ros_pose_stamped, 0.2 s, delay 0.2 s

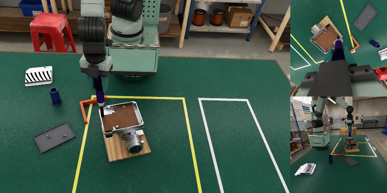R 442 -111 283, 0 0 -100, -18 -98 0, 35. Camera 1090 14 869, -72 4 -70, 1 100 5
pose: {position: {x: 0.4422, y: -0.1113, z: 0.2825}, orientation: {x: -0.996, y: 0.091, z: 0.002, w: 0.002}}
gripper: {position: 0.0346}

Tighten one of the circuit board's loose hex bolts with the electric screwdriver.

pose: {position: {x: 0.4415, y: -0.1114, z: 0.2789}, orientation: {x: -0.996, y: 0.092, z: 0.003, w: 0.002}}
gripper: {position: 0.0266}
